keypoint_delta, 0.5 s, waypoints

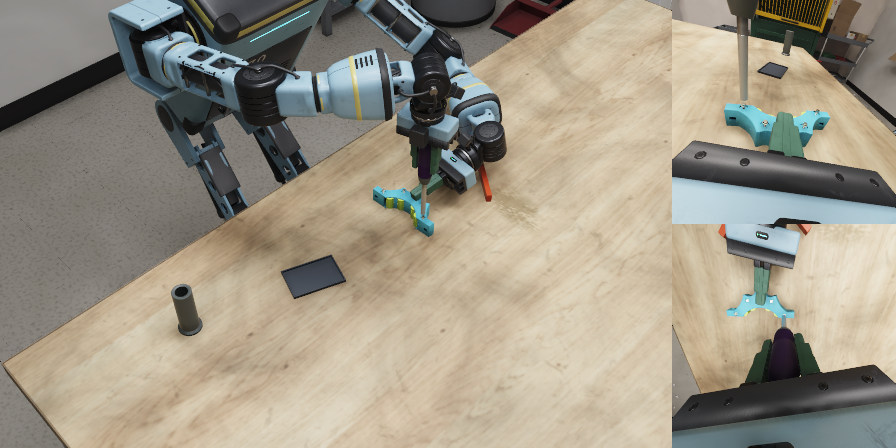R 140 1063 1237, 0 100 0, 85 0 -53, 29. L 132 1205 1304, -81 24 -53, -54 1 84, 0. Base. Camera 1251, -3 70 71, 100 4 0

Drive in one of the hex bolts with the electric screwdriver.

R501513499524499485475500516 L499510501499509505504509498
